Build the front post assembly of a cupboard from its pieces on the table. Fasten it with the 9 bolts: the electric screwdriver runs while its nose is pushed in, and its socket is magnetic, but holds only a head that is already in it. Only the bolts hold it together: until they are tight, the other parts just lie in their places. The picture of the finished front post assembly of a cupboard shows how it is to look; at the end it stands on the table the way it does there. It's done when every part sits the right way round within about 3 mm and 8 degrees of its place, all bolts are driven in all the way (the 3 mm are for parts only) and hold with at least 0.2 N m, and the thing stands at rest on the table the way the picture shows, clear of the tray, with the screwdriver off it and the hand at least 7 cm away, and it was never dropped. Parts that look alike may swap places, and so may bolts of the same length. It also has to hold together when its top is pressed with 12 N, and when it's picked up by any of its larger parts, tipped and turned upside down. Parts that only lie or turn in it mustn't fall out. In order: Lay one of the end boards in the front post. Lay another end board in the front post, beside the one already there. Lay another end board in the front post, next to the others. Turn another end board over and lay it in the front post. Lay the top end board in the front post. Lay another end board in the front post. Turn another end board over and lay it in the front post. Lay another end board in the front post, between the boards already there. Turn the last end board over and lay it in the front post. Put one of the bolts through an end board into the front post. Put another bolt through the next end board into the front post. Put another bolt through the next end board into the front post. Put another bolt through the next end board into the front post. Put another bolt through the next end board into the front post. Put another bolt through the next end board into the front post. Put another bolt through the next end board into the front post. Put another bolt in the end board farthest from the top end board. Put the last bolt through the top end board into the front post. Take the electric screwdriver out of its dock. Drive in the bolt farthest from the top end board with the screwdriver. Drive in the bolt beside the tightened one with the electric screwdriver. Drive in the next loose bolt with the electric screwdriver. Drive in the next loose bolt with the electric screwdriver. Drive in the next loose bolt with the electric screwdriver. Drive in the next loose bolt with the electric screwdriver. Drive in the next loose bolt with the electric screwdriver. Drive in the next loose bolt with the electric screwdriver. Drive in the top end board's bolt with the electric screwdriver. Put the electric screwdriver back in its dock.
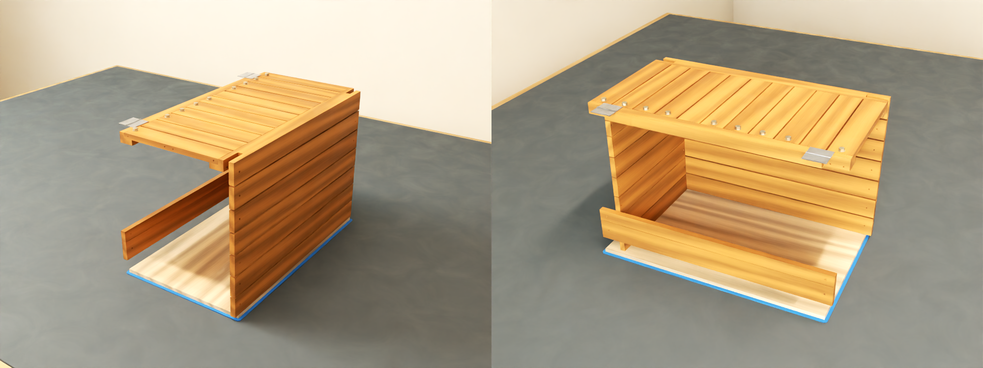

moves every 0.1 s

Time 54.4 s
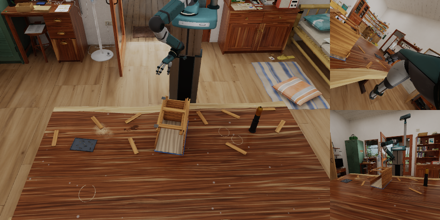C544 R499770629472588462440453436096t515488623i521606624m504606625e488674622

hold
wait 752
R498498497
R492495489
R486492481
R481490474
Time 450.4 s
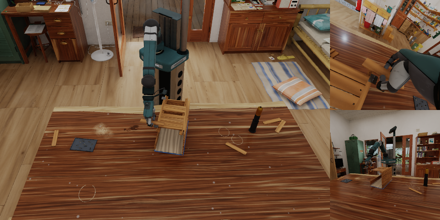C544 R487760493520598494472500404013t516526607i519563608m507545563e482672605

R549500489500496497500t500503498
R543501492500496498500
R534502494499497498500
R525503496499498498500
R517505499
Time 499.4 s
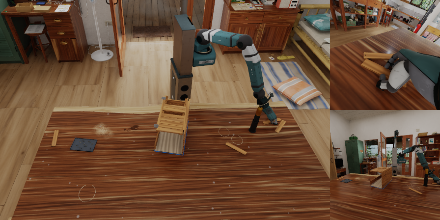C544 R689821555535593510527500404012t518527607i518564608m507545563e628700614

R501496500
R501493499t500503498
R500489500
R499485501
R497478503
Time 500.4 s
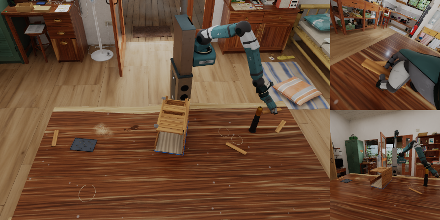C544 R684798561538592509524499403012t518527607i518564608m507545563e621678621

R485459518501502498500
R485459519501502498500
R484459518501502499500
R483460516501502499500
R482461516501502499500
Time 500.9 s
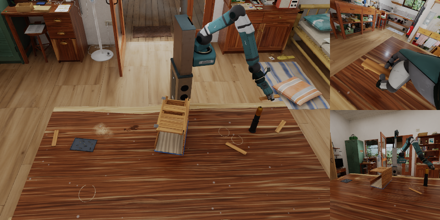C544 R676776570542590508520499402012t518527607i518564608m507545563e610659633

R482462516501502499500
R485465515501502499500
R488471512501502499500
R491479509501501499500
R494485506500501499500
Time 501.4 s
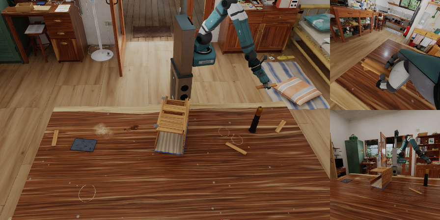C544 R668759577545589507516500401012t518527607i518564608m507545563e599647645

R497492503
R499497501
hold
hold
hold
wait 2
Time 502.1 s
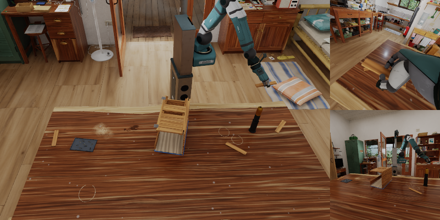C544 R667757578545589507516500401012t518527607i518564608m507545563e598646647

B497500499
R499500499 B491500496
R496500496500501500500 B481500491
R493500494500502500500 B471500486
R492499493500502500500 B462501482
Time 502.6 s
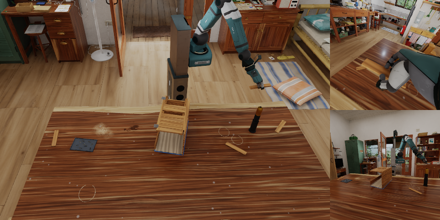C544 R653757571545589505511500401012t518527607i518564608m507545563e589646644

R492499493500502500500 B455501478
R494499493500502500500 B447501476
R494500494 B441501474
R494500494500502500500 B436502470
R494499495 B433502468
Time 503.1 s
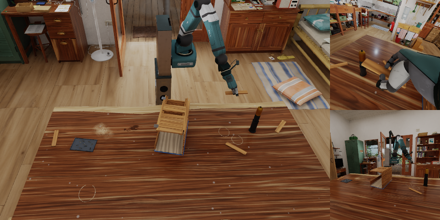C544 R609757555545589499498500400012t518527607i518564608m507545563e557647636

R496499496500501500500 B431502469
B430502468
R498500499 B430502467
B432502469
R500500501 B436502471
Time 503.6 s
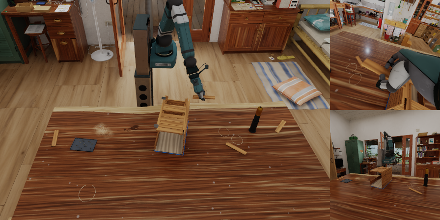C544 R557757544545589493485500401012t518527607i518564608m507545563e515647631

R502500502 B441502473
R504500503 B447501476
R505500503500499500500t499503498 B453501479
R506500504 B461501482
R507500504500498500500 B470501486
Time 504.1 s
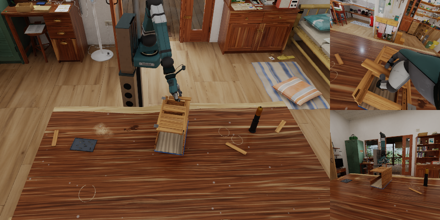C544 R523757542545589490479500402012t518527607i518564608m507545563e485646632

R509500505 B479500491
R510500505500498500500 B489500496
R510500505500498500500
R508501504500498500500
R505501502
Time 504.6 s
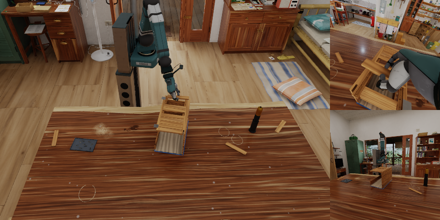C544 R522757544545589491481500402012t518527607i518564608m507545563e480646633

R502500501
hold
R501500501
hold
hold
R501500500
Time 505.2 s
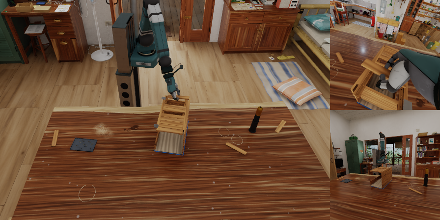C544 R522757545545589491481500402012t518527607i518564608m507545563e480646633

hold
R499500500
hold
hold
hold
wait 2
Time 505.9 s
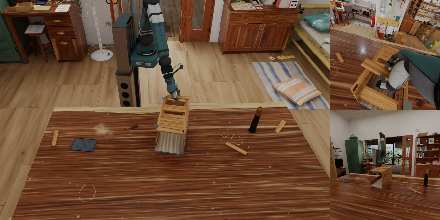C544 R522757544545589491481500402012t518527607i518564608m507545563e480646633

hold
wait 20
R498506500500499501500
R495514500500498503500
R494518500501498503500
R495516500501498503500
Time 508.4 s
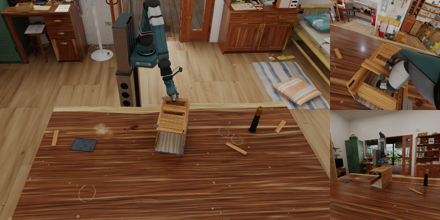C544 R520763545542591493483500401012t518527607i518564608m507545563e481648630

R497511500
R498508500
R498506500
R499506500500500501500
R499506500t499503497
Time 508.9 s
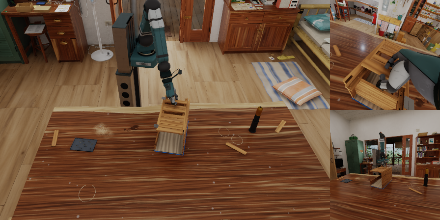C544 R519767545540591494484500401012t518527607i518564608m507545563e482650627

R500506499
R500506499
R500506500
hold
R500502500
